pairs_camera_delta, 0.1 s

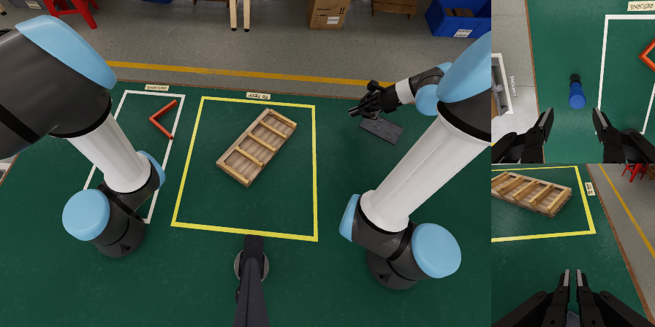R 407 -194 972, -66 23 71, 20 -86 46, 8. L -657 -237 772, 0 47 88, 99 9 -4, 58. Camera 845, 0 -47 -88

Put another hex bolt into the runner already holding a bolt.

R: position x=+23 y=+0 z=+3 rotation rx=+0.0 ry=-4.2 rz=-7.9 grip=+1
